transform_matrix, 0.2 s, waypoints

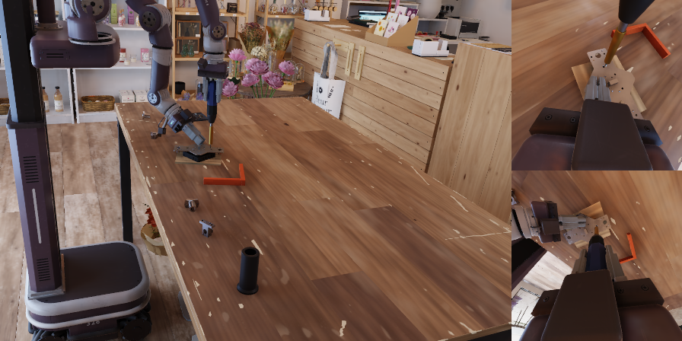R 438 -170 983, 0 0 -100, 86 -50 0, 33. L 413 -120 812, 55 -61 -57, -74 -67 0, 4. Base. Camera -36 -1694 1426, 36 84 -40, 93 -36 7
right matrix: 0.503 0.865 0.003 0.438 0.865 -0.503 0.002 -0.170 0.003 0.001 -1.000 0.983; gripper: 0.033
left matrix: 0.384 -0.745 0.546 0.413 -0.426 -0.667 -0.611 -0.120 0.819 0.002 -0.573 0.812; gripper: 0.004
base: 0.000 0.000 0.000

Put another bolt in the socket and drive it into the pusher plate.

right matrix: 0.503 0.864 0.004 0.439 0.864 -0.503 0.000 -0.168 0.001 0.003 -1.000 0.983; gripper: 0.022
left matrix: 0.388 -0.745 0.543 0.412 -0.432 -0.667 -0.607 -0.119 0.814 0.001 -0.581 0.809; gripper: 0.007
